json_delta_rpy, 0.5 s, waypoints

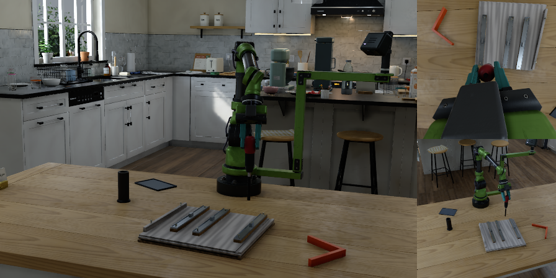R 344 122 1012, 41 8 -91, 18 -98 -1, 34. Camera 1947 514 1327, -93 -31 -18, -31 95 2

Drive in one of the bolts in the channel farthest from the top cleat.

{"arm": {"position": {"x": 3.5, "y": 47.6, "z": -2.2}, "rotation": {"roll": 0.0, "pitch": 0.0, "yaw": 15.1}, "grip": 0.00}}
